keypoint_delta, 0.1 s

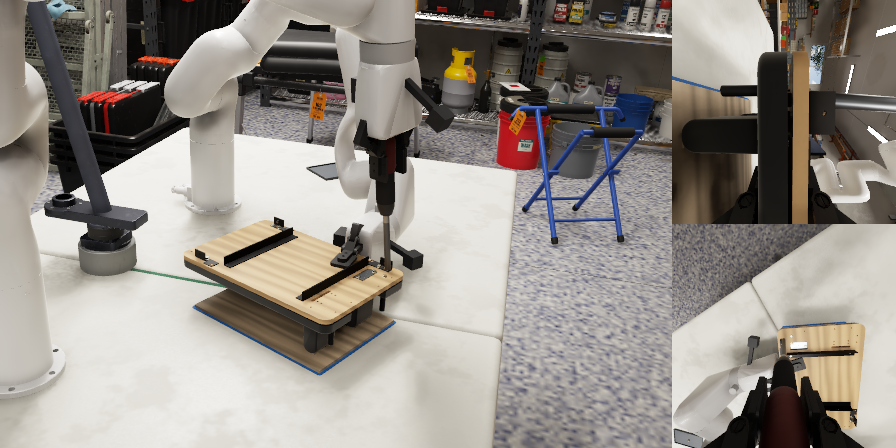R 94 327 978, 9 99 5, -69 10 -72, 34. L 41 528 1015, -39 2 -92, -1 -100 -1, 24. Camera 610, 2 40 91, 100 -5 0

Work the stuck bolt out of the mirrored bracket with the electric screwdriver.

R504501497471503480520496522 L495501498502533499502485499
